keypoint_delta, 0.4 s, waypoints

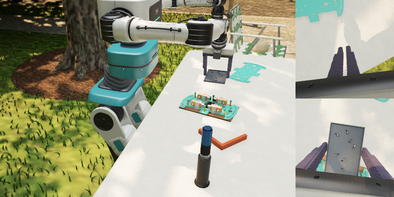R 322 533 1246, 11 95 31, 94 0 -34, 96. L 376 509 1574, 0 100 0, -71 0 -70, 9. Base. Camera 658, -1 47 88, 100 1 0

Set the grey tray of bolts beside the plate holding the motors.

R545557572510500498491500506 L500500500496501497502501503 B500500500
